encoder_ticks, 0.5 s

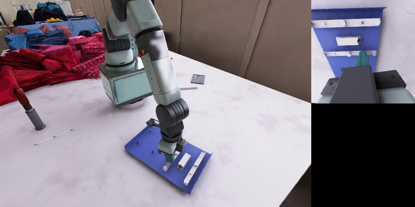R joints 11 57 6 96 -12 27 -24, 505 -82 52, 0 0 -100, 47 -89 0, 0. Camera 772 -308 553, -69 44 -58, 56 83 -3
2168,2701,2122,3139,1912,2360,1775,0

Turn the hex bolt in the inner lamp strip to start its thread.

2161,2704,2113,3140,1927,2354,1803,0
